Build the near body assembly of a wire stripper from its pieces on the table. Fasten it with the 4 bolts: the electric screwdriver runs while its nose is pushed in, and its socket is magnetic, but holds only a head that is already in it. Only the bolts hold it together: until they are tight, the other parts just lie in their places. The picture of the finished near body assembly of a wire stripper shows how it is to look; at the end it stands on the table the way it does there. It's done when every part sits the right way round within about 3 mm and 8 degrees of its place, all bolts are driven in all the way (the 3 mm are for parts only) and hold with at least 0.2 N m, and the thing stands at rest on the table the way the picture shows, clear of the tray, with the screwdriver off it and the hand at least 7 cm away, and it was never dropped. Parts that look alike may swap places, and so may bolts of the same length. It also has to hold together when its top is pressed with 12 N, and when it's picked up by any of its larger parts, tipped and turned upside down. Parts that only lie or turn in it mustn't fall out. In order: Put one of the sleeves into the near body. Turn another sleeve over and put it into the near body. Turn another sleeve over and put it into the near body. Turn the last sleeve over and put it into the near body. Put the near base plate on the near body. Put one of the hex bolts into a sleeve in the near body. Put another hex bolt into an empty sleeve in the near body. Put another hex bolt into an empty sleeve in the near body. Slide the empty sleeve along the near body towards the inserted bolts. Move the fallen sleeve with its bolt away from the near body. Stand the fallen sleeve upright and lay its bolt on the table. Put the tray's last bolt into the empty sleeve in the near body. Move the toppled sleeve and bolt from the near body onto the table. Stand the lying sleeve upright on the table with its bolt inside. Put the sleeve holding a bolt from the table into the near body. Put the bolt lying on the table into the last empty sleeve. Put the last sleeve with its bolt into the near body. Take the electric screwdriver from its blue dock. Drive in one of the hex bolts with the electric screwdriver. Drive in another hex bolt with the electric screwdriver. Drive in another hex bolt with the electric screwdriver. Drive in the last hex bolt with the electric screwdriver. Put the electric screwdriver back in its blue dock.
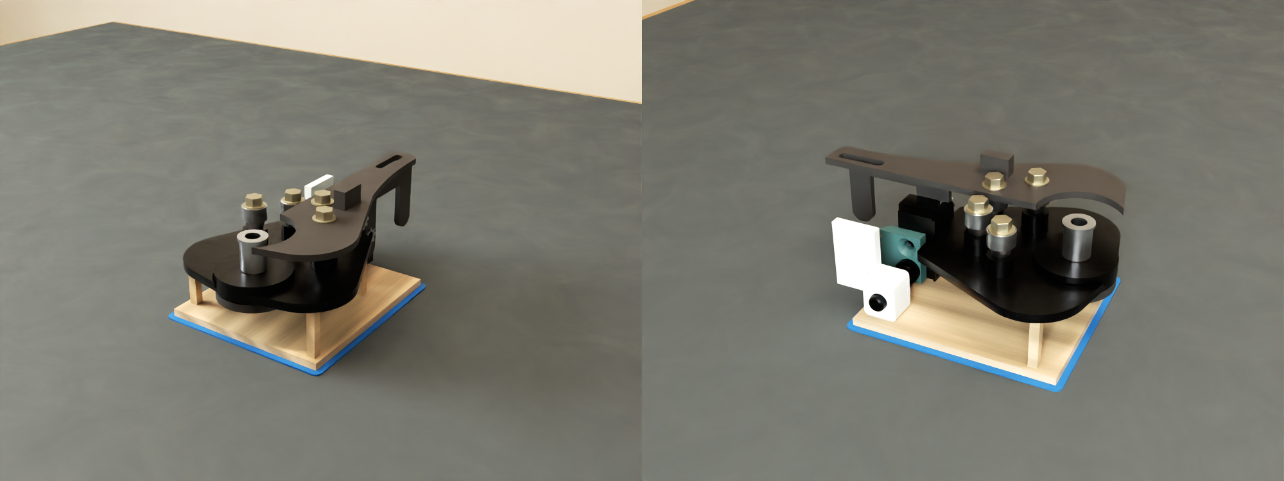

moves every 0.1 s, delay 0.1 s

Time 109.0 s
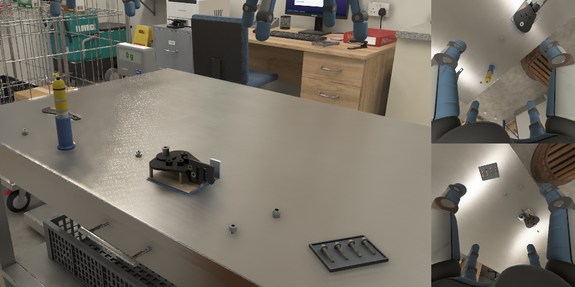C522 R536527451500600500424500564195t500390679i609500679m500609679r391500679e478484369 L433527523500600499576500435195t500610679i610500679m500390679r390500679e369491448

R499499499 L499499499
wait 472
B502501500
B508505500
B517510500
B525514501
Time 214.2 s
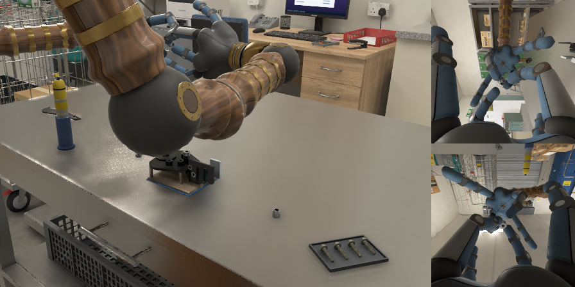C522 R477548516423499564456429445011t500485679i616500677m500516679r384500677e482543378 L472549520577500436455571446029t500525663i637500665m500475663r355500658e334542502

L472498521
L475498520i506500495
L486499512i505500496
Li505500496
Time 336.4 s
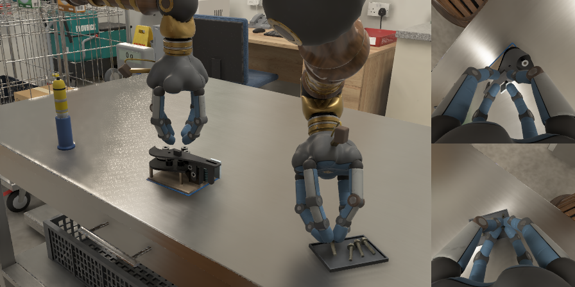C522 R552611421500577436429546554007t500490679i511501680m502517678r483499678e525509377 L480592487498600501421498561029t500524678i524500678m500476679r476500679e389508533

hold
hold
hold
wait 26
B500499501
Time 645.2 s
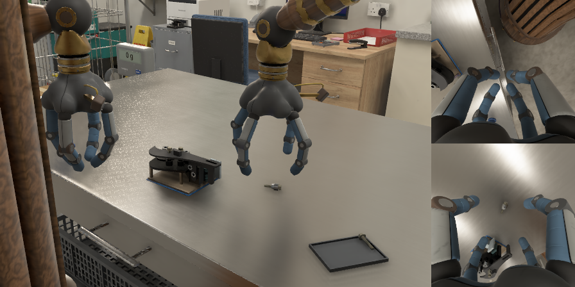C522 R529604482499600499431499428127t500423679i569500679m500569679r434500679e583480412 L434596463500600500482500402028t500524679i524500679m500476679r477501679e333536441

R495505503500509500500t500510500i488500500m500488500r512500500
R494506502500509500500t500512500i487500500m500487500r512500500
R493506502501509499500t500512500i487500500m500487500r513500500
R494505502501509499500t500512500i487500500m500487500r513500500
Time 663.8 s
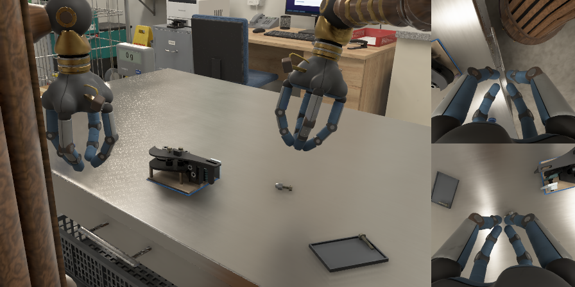C522 R546592479472594481514524596015t500483679i517500679m500517679r483500679e575506390 L434596463500600500482500402028t500524679i524500679m500476679r477501679e333536441

R503504499500518503500
R503505498500517502500
R502506497500517503500
R502506497500518503500
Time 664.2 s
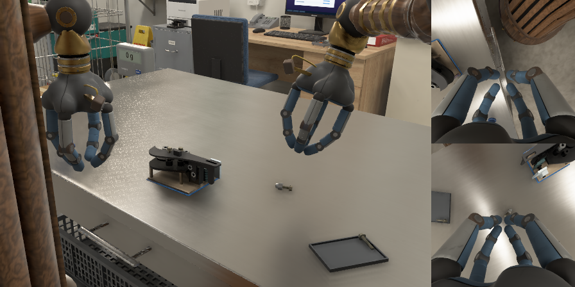C522 R548595479464593489538525589015t500483679i517500679m500517679r483500679e573510383 L434596463500600500482500402028t500524679i524500679m500476679r477501679e333536440

R503506497500518502500
R502506497499518502500
R501507497499518503500e492511486
R501506497500518503500
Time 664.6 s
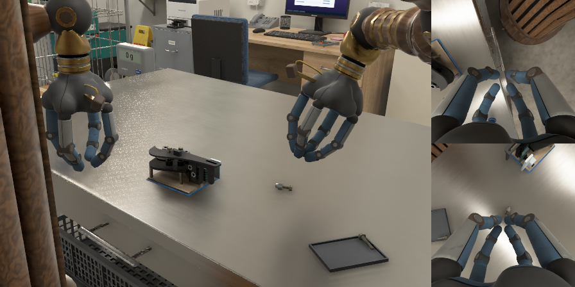C522 R549598478458591499560529574015t500483679i517500679m500517679r483500679e569515376 L434596463500600500482500402028t500524679i524500679m500476679r477501679e333536441

R501505497500517503500
R501505497500517502500
R501507497500517502500
R501510498500514502500
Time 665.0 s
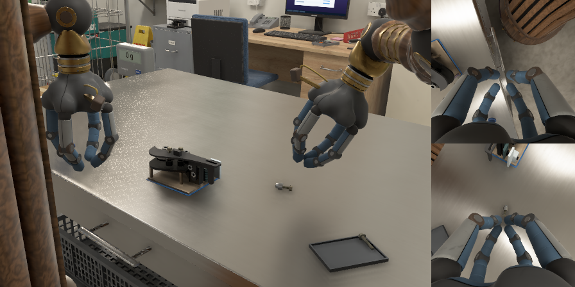C522 R550601478456589510577532556015t500483679i517500679m500517679r483500679e564521368 L434596463500600500482500402028t500524679i524500679m500476679r477501679e333536441

R501512499500509501500
R501516499500504500500e495504502
R499518500
R498512499
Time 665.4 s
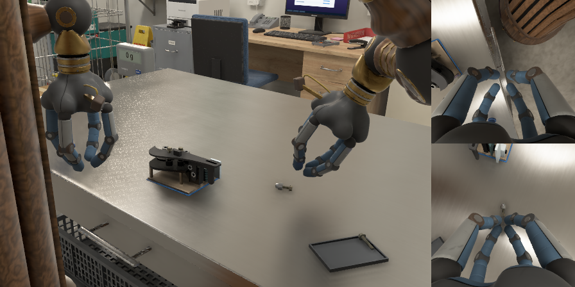C522 R551608478455588515582534546015t500483679i517500679m500517679r483500679e560524367 L434596463500600500482500402028t500524679i524500679m500476679r477501679e333536441

R499504499
hold
hold
hold
hold
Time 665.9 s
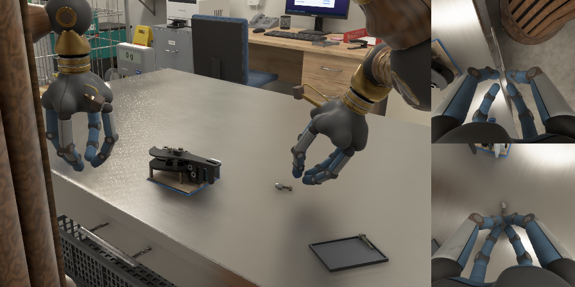C522 R550610478456588515582533546015t500483679i517500679m500517679r483500679e560524367 L434596463500600500482500402028t500524679i524500679m500476679r477501679e333536441

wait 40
R496500500502500499500
R490502501506499498500
R486505501509499497500
R485506502510499496500
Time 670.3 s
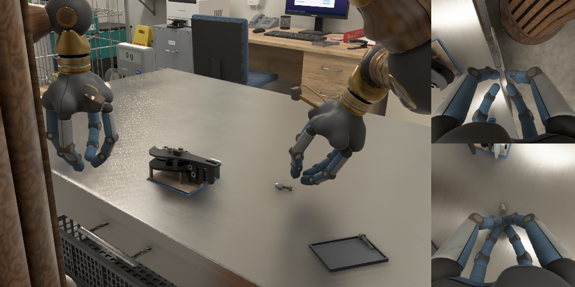C522 R548611478457588520582529549015t500483679i517500679m500517679r483500679e556527363 L434596463500600500482500402028t500524679i524500679m500476679r477501679e333536441

R484506502510498496500e489506485
R484506502510498496500e497500485
R488506500508499497500e503496487
R493505499504500499500e506494495
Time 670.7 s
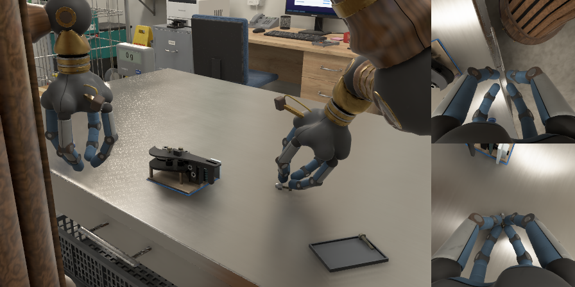C522 R542614480461587532582517555015t500483679i517500679m500517679r483500679e554528357 L434596463500600500482500402028t500524679i524500679m500476679r477501679e333536441

R498505499e508493501
R499505499e508493503
R499503500497500501500
R500500501491501503500e512493520
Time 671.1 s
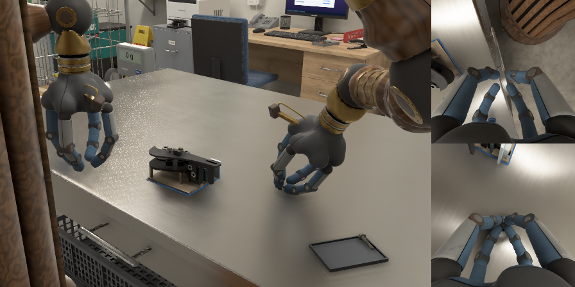C522 R541616480462586533582516555014t500483679i517500679m501517678r483499679e557525358 L434596463500600500482500402028t500524679i524500679m500476679r477501679e333536441

R501499503487502505500m498501501
R501499504485502505500
R500499504485502505500m497501501
R501499504485502505500m496501501r500501500
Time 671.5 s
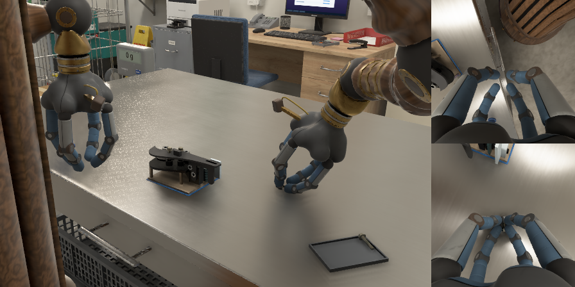C522 R541616481457588517582531548014t500483679i517500679m502517679r483499679e563522372 L434596463500600500482500402028t500524679i524500679m500476679r477501679e333536441

R501500503485502505500e503496538
R500500503485502505500m496502501
R499499502488502504500
R499499501494501502500
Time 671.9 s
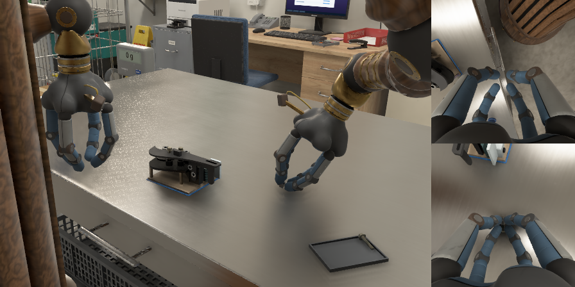C522 R542616482450587499580547536015t500483679i517500679m500517679r483500679e564520387 L434596463500600500482500402028t500524679i524500679m500476679r477501679e333536441

Rm498501500r500501499
R499497498
R499495499
R500493500m501500500
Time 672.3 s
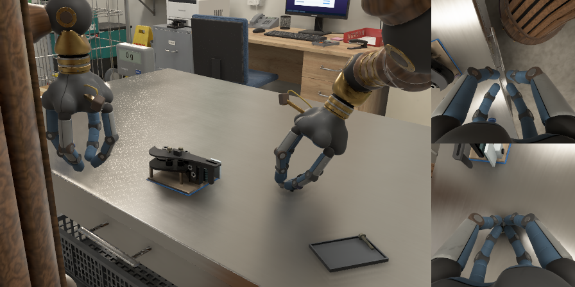C522 R542616482449586496580549534016t500483679i517500679m498518679r483500678e564519387 L434596463500600500482500402028t500524679i524500679m500476679r477501679e333536440

R501494499503500501500t500498500i502500500m502501500r498500501
R502496497509500504500
R502498495513500507500t500496500i504500500m501503500r496499501
R502498494514500508500
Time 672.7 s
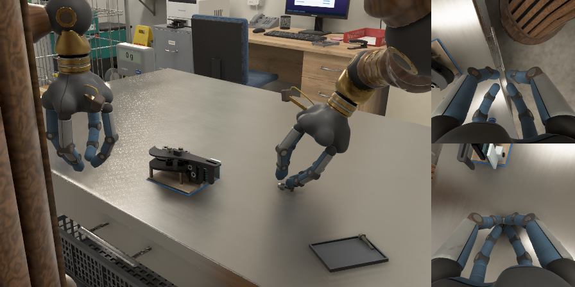C522 R543614482446584504578549539018t500481679i519500679m500519679r481501679e562522380 L434596463500600500482500402028t500524679i524500679m500476679r477501679e333536441

R503499494514500508500t500496500i504500500m500504500r496500500
R502499495515500508500
R502499496512501506500r498500500
Re497503495
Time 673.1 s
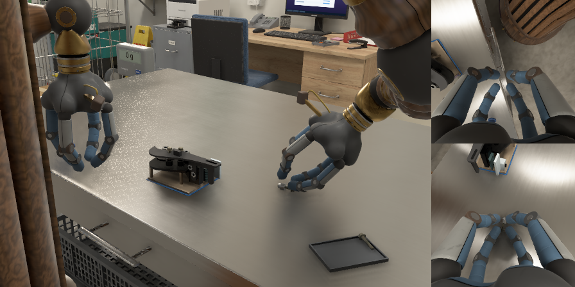C522 R544614480436574521572549549026t500477679i522500679m500523679r478500679e556527372 L434596463500600500482500402028t500524679i524500679m500476679r477501679e333536440

R499499499501500501500
hold
hold
hold
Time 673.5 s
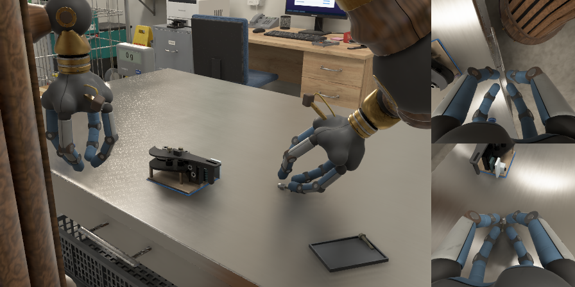C522 R544614480434572523571549550027t500477679i523500679m500523679r477500679e557527372 L434596463500600500482500402028t500524679i524500679m500476679r477501679e333536441

hold
hold
R499499499
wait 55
R499499498500503500500
R500499497500507500500
R500499496500510500500
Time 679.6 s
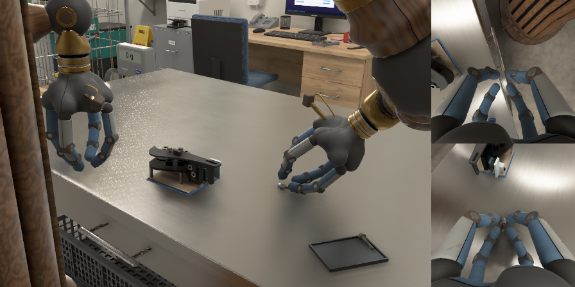C522 R544614480436572526574549546027t500477679i523500679m500523679r477500679e555528369 L434596463500600500482500402028t500524679i524500679m500476679r477501679e333536441

R500499496500510500500
R499502498500506500500
R498507500
R498508500
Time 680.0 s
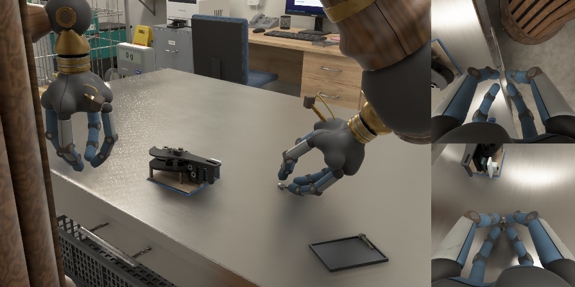C522 R544615479438572532578549539027t500477679i523500679m500523679r477500679e552531365 L434596463500600500482500402028t500524679i524500679m500476679r477501679e333536441

R499505499
hold
R499500499t500502500i499500500m500499500r502500500
R499501499t500505500i496500500m499496500r505501500
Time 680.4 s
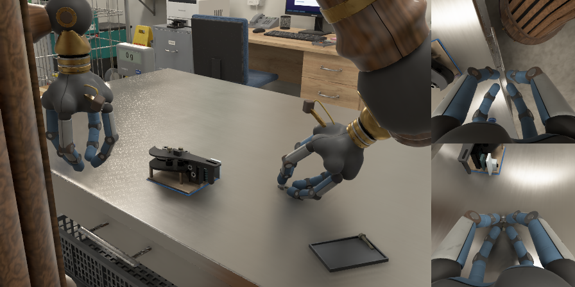C522 R544617479438572531578549539026t500477679i523500679m501522679r478499679e551531366 L434596463500600500482500402028t500524679i524500679m500476679r477501679e333536441

R499502499t500505500
R499502499t500505500i495500500m499496500r505501500
R499502500t500505500i495500500m499501500r499501500
Rt500505500i495500500
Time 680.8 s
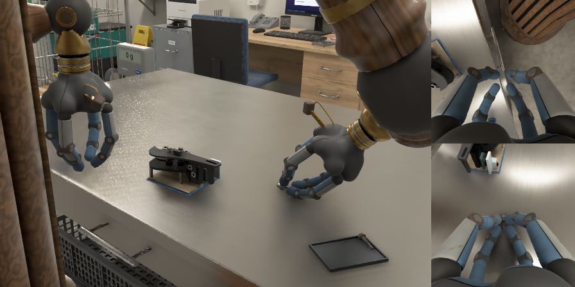C522 R544618479438572531578549539014t500483679i518500679m502517678r483498679e551531366 L434596463500600500482500402028t500524679i524500679m500476679r477501679e333536441

R498501500t500505500i495500500m498503501
Rt500506500i495500500
Rt500505500i495500500
Rt500506499i494500499
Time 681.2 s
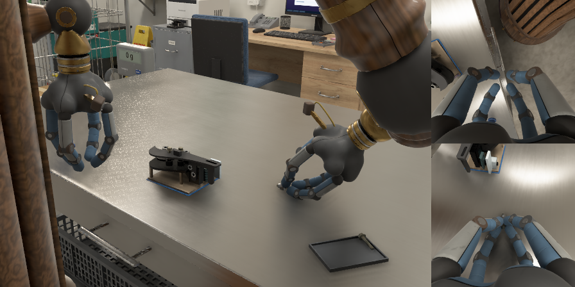C522 R544618479438572531578549539008t500489680i513501680m502517677r483498678e551531366 L434596463500600500482500402028t500524679i524500679m500476679r477501679e333536441

Rt500505499i493499499
Rt500503498i496499498m498501501r500502500
Rt500503497i495499496m498499499r502502499
R498499500
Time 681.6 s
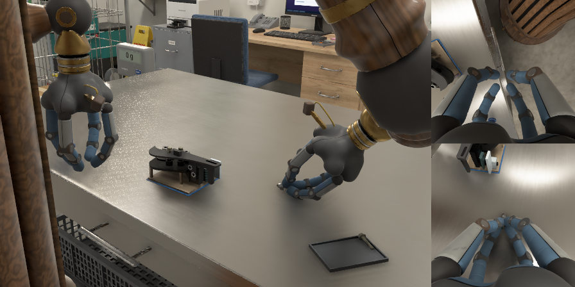C522 R544618479438572531578549539006t500491679i512502680m502517677r483498678e551531366 L434596463500600500482500402028t500524679i524500679m500476679r477501679e333536441

R498497500t500503498i495498497m498499500
R499496500
R499500499
hold
